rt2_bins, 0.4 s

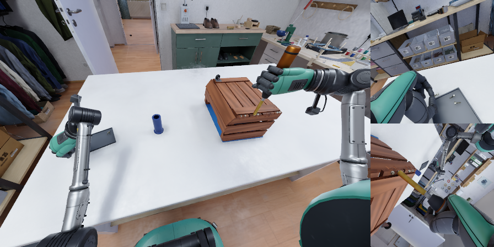R 500 -363 1045, 96 26 -12, -28 95 -14, 0, tips 34 64 102, 20 39 66, 6 37 66, -10 34 62, -22 32 59. L 517 326 794, 25 14 -96, 32 -94 -5, 0, tips 17 -39 106, 19 -52 107, 6 -45 65, -10 -42 57, -21 -41 52. Base. Head -14 37. Camera 163 -22 1243, 65 -19 -74, -23 -97 4

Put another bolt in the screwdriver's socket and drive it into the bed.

0 134 144 144 127 128 126 255 128 128 128 128 128 128 128 128 128 128 128 128 128 128 128 128 143 157 104 76 84 255 128 128 128 128 128 128 128 128 128 128 128 128 128 128 128 128 128 128 128 128
